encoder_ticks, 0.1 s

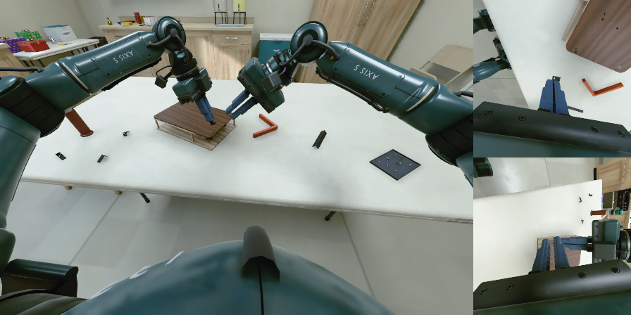R joints 90 24 -73 88 -70 66 -117, 484 58 218, 0 71 -70, 0 70 71, 9. L joints 95 36 -80 79 -74 90 122, 535 138 172, -1 -33 -94, 97 -22 6, 1. Torso joints 256. Base. Head 6 45. Camera 110 8 426, 70 7 -71, 10 -99 0
3076,2324,1214,3052,1248,2800,711,9,3131,2453,1135,2942,1208,3076,3432,1,256,0,0,2048,2116,2559

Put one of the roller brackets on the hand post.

3077,2326,1215,3051,1251,2803,710,10,3154,2361,1076,2832,1126,3127,3336,3,256,0,0,2048,2118,2561
